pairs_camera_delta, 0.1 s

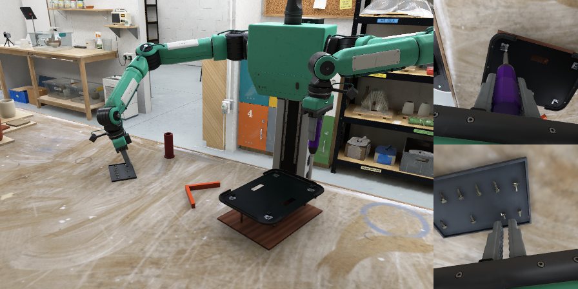R -370 70 1456, 24 86 45, -34 -36 87, 9. L 299 -30 1070, -1 93 38, -66 28 -69, 29. Base. Camera 650, 1 -92 -38

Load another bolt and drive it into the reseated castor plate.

R: position x=+0 y=+7 z=+3 rotation rx=+0.0 ry=+0.7 rz=+0.2 grip=+1 | L: position x=+0 y=-1 z=+0 rotation rx=+0.0 ry=+0.0 rz=+0.1 grip=-10 | base forward=+0 left=+0 turn_left=+0.0
